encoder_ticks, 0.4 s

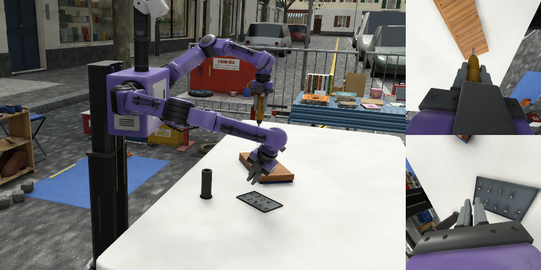R joints 93 38 68 62 96 104 -81, 558 -236 839, -33 35 -88, 83 -33 -44, 10. L joints 133 25 48 82 -19 -95 -34, 555 158 1027, -1 0 -100, -98 19 1, 29. Torso joints 690. Base. Camera 610 -1597 1392, -17 95 -28, 98 19 3
3109,2478,2827,2749,3145,3226,1125,10,3567,2328,2592,2981,1833,966,1662,29,690,0,0,2048

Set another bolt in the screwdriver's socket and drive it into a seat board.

3171,2395,2705,2689,2964,3208,1397,10,3525,2375,2561,2921,1797,967,1571,0,690,0,0,2048
